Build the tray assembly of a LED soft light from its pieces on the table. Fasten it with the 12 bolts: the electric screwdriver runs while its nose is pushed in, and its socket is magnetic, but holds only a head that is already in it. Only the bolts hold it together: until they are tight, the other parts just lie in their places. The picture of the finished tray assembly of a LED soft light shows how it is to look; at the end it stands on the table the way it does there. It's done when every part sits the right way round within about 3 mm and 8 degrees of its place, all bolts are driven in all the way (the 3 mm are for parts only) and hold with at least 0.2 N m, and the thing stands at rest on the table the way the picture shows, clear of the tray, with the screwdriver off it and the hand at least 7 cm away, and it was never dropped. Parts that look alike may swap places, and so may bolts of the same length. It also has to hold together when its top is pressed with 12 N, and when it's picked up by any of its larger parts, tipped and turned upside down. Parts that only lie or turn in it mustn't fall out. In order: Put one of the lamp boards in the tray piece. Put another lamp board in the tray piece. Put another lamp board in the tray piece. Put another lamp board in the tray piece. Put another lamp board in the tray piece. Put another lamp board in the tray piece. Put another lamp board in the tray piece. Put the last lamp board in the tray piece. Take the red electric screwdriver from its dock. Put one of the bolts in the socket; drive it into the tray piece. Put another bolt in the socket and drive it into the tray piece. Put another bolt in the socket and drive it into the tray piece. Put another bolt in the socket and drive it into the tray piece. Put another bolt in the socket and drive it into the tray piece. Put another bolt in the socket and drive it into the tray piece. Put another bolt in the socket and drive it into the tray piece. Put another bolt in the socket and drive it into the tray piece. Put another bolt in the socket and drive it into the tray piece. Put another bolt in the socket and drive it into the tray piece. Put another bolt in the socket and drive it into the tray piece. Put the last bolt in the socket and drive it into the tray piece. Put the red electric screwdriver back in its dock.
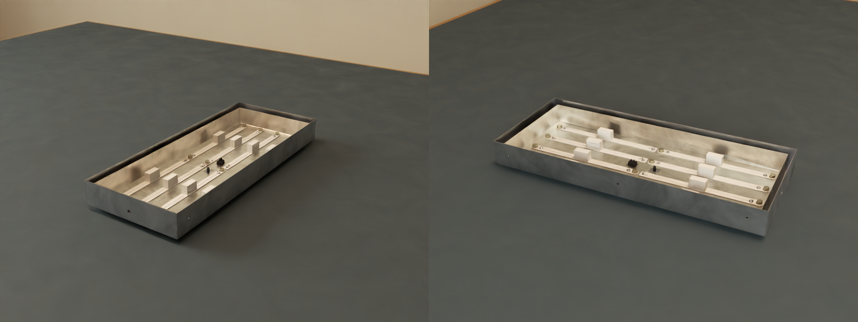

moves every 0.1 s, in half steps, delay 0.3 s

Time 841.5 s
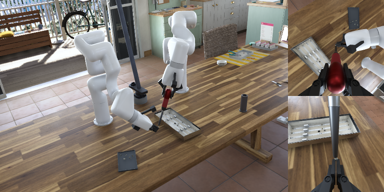C527 R501711562568570522531500405001e427588606 L521663568468594489405469503034e552593680

R502496501
R503496499
hold
R500498500
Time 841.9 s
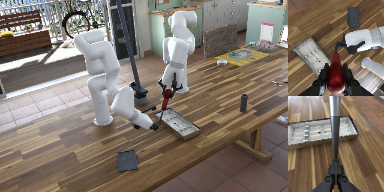C527 R501709562568569522531500405001e426588607 L521663568468594489405469503034e552593680

hold
hold
hold
hold
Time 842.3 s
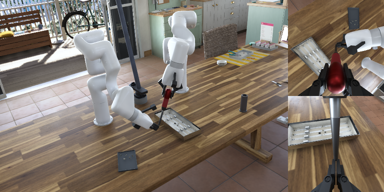C527 R502709562568570522531500405001e426588608 L521663568468594489405469503034e552593681

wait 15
L499500502497508498500
L497500501492522498500
L498500499484546495500
L498500499476572493500
L497500501473584491500
L498498499472586492500
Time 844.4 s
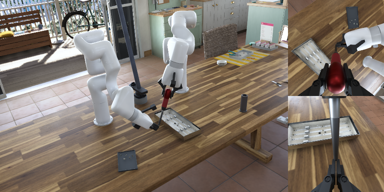C527 R502709562568570522531500405001e426588608 L520663569469594489406471516034e553593681

L500498500472586492500
L500500500470588491500
L497500501470590491500
L500500500470590491500
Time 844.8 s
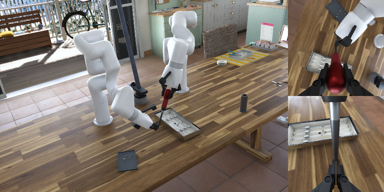C527 R502709562568569522531500405001e426588608 L520663568469594490433486573034e553593680

L500500500472586492500
L499500502470588491500
L497500501478562494500
L500502500492526498500
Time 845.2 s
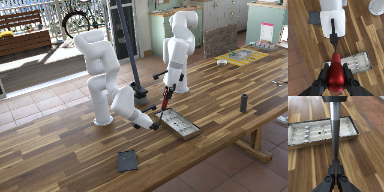C527 R502709562568570522531500405001e426588608 L520664568469594489493509599034e554593680

hold
L500502500
hold
hold
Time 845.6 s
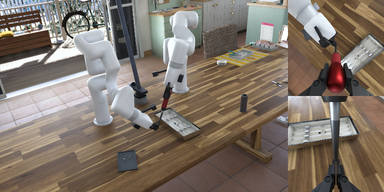C527 R501709562568570522531500405001e426588608 L520664568469594489530520593034e555593680

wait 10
R501500498500500500514
R501500498500500500503
R500498500
R496494500
R490490497
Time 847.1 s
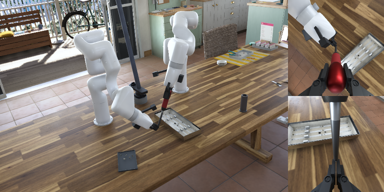C527 R502709562568570522531500405001e426588607 L520664568469594489529520593034e555593680

R481488489503502507500
R473488484506504513500
R461492476509508524500 L503492499
R450496470512512535500 L507486497500498500500
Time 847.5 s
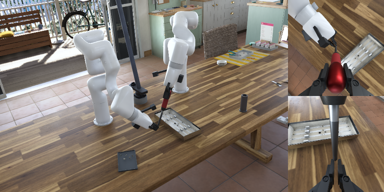C527 R500708561568570522531500405008e425588609 L520664569469594489529520593034e555593680

R445500463513518545500 L516484496503490499500
R441506458513522552500 L527486493508482495500
R442508456512524554500 L539486486512470491500
R442508453511526556500 L546490481516460489500
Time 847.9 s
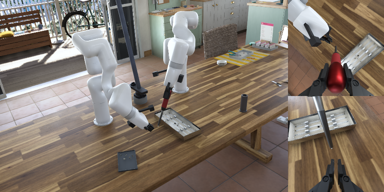C527 R491706555554581523522513403008e423587611 L521663568469595490528519594034e555593680

R442508453507526558500 L557498478517450487500
R441508455504526559500 L562500474516446484500
R442508456500526558500 L559504472515446483500
R443508454498526557500 L553508474513446482500
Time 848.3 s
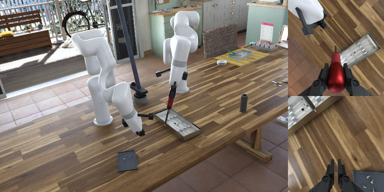C527 R479708546522595523496524403008e425588606 L530661565478597493505508600034e555595675

R444508457495526558500 L548516478510452483500
R441508458494526557500 L538522483507464488500
R450514467493522547500 L522536490504478493500
R453520474492518540500 L512544496501488494500
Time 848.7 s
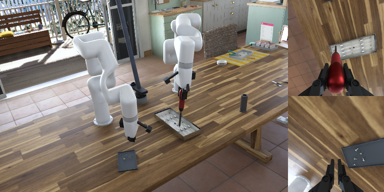C527 R466709536486597522468517407008e429591597 L543663560493600498465500594034e555600667

R464524483493512531500 L505544499500494496500
R476520490496506519500 L503536499
R487516499498502511500 L501520498
R491514504 L498516499
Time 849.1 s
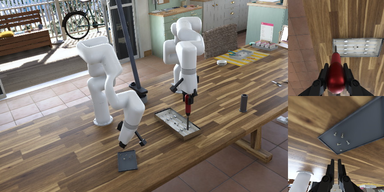C527 R455712529459589521450498413008e434595589 L547671558499600500451499587034e554602664

L500506500
hold
hold
hold
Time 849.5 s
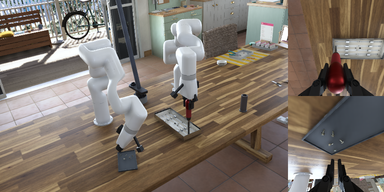C527 R452715529454586521449493414008e436597587 L547676558499600500450500587034e554602664

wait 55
R500502500
R501508498500496500500 L499498502
R500516500500494500500 L498498503
R499524502501492498500 L498498503
R497528501501492498500 L499500502
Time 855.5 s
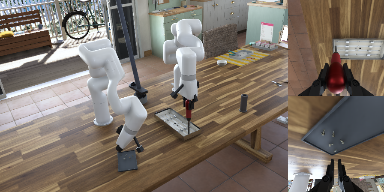C527 R452716528454586520449493414008e436597587 L547676558499600500450500587034e554602664

R495522501500494500500 L501502503
R495514501 L502502501
R496508500 L500502500
R496506500 L498502499
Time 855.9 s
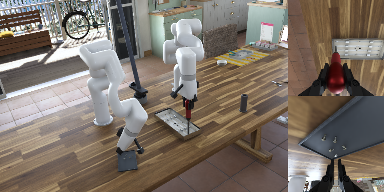C527 R452721529453586519454494411008e437598585 L547677558499600500450500587034e554602665

L500504500
R499502502 L500504500
hold
L502506501
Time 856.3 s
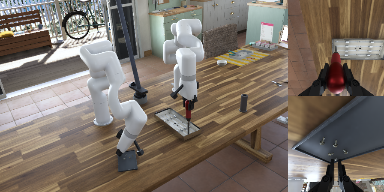C527 R451722529453586518455494411008e437598585 L547677559499600500450500587034e554602664

R500500500500500500503
R500500500500500500503
R500500500500500500503
R500502500500500500496
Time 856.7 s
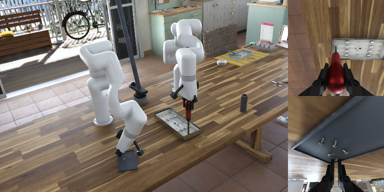C527 R451723529453586518455494411008e437598585 L547677558499600500450500587034e555602664

hold
hold
hold
hold
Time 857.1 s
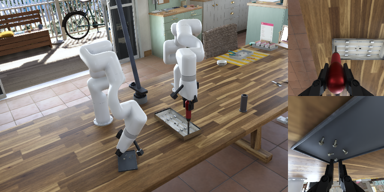C527 R451722529453586518455494411011e437598585 L547677558499600500450500587034e555602664

hold
R500496500500500500497
R500492500
R503488499
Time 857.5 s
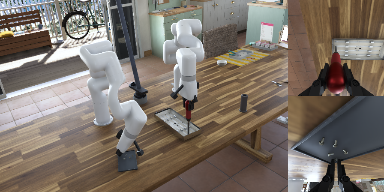C527 R451723529453586518455494411006e437598585 L547677558499600500450500587034e555602664

R502488501
R503490499
hold
R500500500
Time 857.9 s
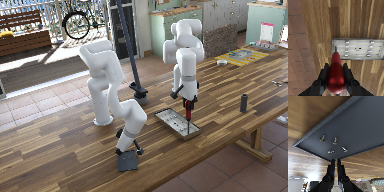C527 R451721529453586518455494411006e437598586 L547677558499600500450500587034e555602664

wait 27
R502500497500494500500 L499504502
R505500491501486498500 L499502502
R510500483502472497500 L502498501
R512500472503458495500 L502496501
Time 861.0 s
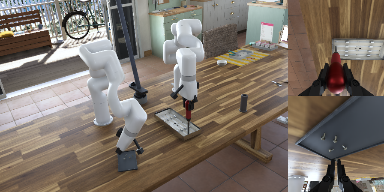C527 R451720529453586518455494411006e436597586 L547677558499600500450500587034e555602664

R516500465502450497500 L503498499
R519498465501446498500 L501502498
R524498463503444499500 L500504500
R520498463503448502500 L500502500
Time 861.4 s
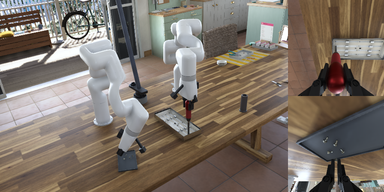C527 R453720524452587508478497402006e437597586 L547677559499600500450499587034e555602665

R516502470502456504500
R512508479502470504500
R506510490501484503500
R502510497
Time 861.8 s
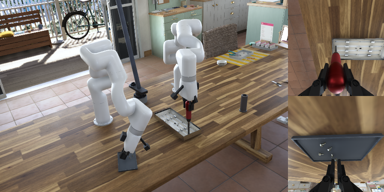C527 R458720516452587491518499402006e437598586 L547678559499600500450500587034e555602664

R500508500
R499506502500500500504
hold
hold
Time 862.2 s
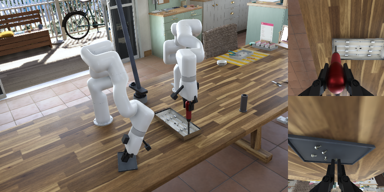C527 R459721514452587486528500404006e438599585 L547678559499600500450500587034e555602664

hold
hold
R498500499500500496500
R497502498503500488500
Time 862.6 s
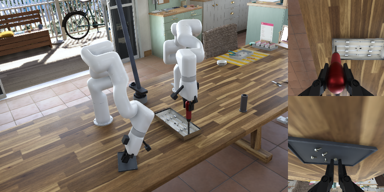C527 R459722514452587486528501404010e439599584 L547678559499600500450500587034e555602664

R492502498506500478500
R491504499509500470500
R491504499509500466500
R494504499511500467500
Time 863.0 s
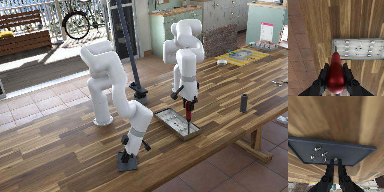C527 R459722514457589488528500404010e436598585 L547678559499600500450500587034e555602664

R493504496508500472500
R495504497504500481500
R497504501503500490500
R500504500
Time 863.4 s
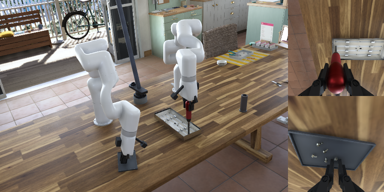C527 R457723514479597494528500404010e429596586 L547678559499600500450500587034e555602665

R499504502
hold
hold
hold
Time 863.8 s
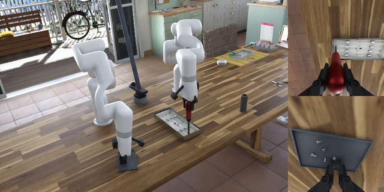C527 R456724513485599496528500404010e428595586 L547678559499600500450500587034e555602664

hold
hold
hold
hold
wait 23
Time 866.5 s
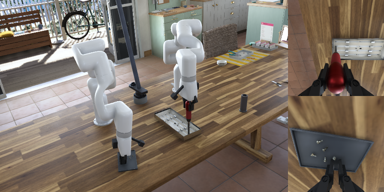C527 R456724513485599496528500404010e428595586 L547678559499600500450500587034e555602664

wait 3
R501502503 L500500500
L499502497
R500502504
R501502505
R501504505
L502502504
L504502505
L504502505
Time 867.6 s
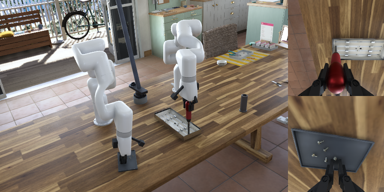C527 R457724514485599496528500404010e428595586 L547679558499600500450499587034e555602664

L499502502
L495502501
hold
L496502500
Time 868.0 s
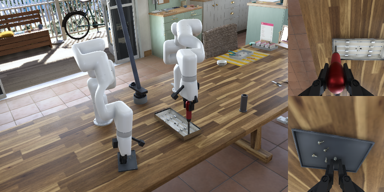C527 R457724514485599496528500404010e428595586 L548679559499600499450500587034e555601665

L500502500
L503502499
L505502499
hold
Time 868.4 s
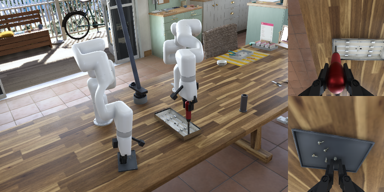C527 R457724514485599496528500404010e428595586 L547679559500600500450500587034e554602665

hold
L499502502
hold
L499502502
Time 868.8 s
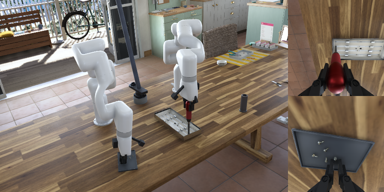C527 R457724514485599496528500404010e428595586 L548679558499600500450499587034e555602664

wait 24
L501504503
L501506503
L500508500
L500510500
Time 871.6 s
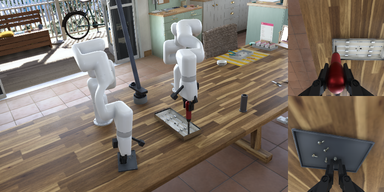C527 R457724514485599496528500404010e428595586 L547679559499600499450500587034e555601665

L501510503
L501510503
hold
L501510503
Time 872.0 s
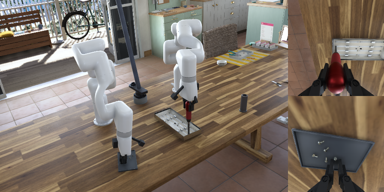C527 R457724514485599496528500404010e428595586 L547679559499600499450500587034e555602665

L501510503
hold
hold
hold
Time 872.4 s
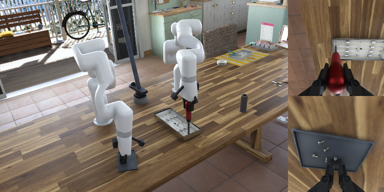C527 R457724514485599496528500404010e428595586 L548679559499600499450500587034e555602665

hold
L500510504
hold
hold
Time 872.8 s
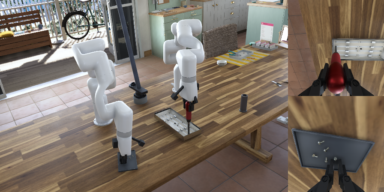C527 R457724514485599496528500404010e428595586 L548679559499600499450500587034e555602665

hold
hold
L501510503
hold
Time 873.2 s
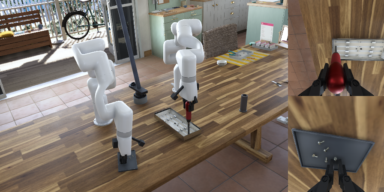C527 R457724514485599496528500404010e428595586 L547679559499600499450501587034e555601665

hold
L501512503
hold
hold
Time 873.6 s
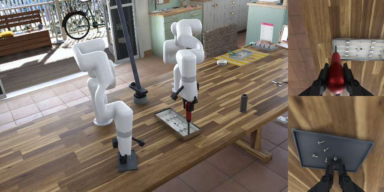C527 R457724514485599496528500404010e428595586 L547680559499600499450501587034e555601665

hold
hold
hold
hold
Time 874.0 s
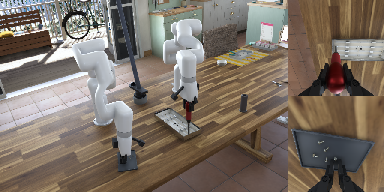C527 R457724514485599496528500404010e428595586 L548680559499600499450500587034e555601665

hold
hold
hold
L501510503
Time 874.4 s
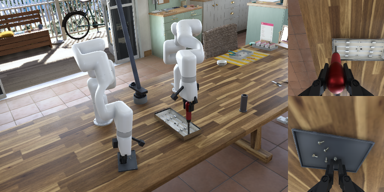C527 R457724514485599496528500404010e428595586 L548680559499600499450501587034e555601665

hold
hold
hold
hold
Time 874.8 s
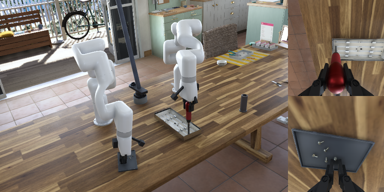C527 R457724514485599496528500404010e428595586 L548680559499600499450500586034e555601665

hold
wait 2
Le529506494
hold
L502510504
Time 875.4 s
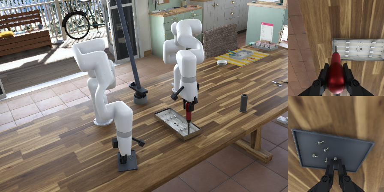C527 R457724514485599496528500404010e428595586 L548680559499600499450500587034e555601665

L501510503
hold
hold
hold
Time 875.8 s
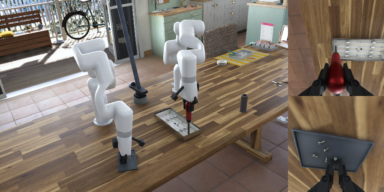C527 R457724514485599496528500404010e428595586 L548680559499600499450501587034e558602665

hold
hold
hold
hold
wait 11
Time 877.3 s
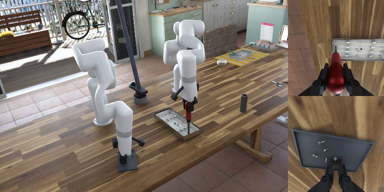C527 R457724514485599496528500404010e428595586 L547680559499600499450501587034e558602665

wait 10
R499504502500500500495
R499504502500500500495 L501504503
R499504502500500500495 L500500504
R499498502500500500492 L497496510499500497500
R501486503 L491498518494500494500
R508482507502500497500 L485500528486500489500
R515476514502500492500 L480502537480500486500
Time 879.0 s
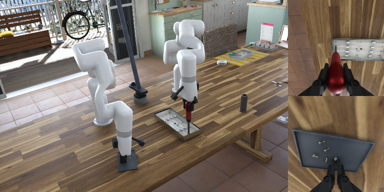C527 R457724514485599496528500404002e428595587 L547679559499600499450501587034e558601665

R522470534504502486500 L477506542476500486500
R533458550504502477500 L477508547474500485500
R542458574506502471500 L475510546476500486500
R548458587507504465500 L476508539480500486500
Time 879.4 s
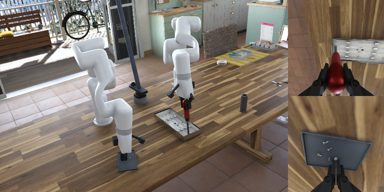C527 R458719517489599497528500404002e426592592 L544680566508598484451518585034e555593680

R554468593509504461500 L484500527491500492500
R557478588511502458500 L491488518498500499500
R566496580514498457500 L491476515
R578508572516496454500 L488462516
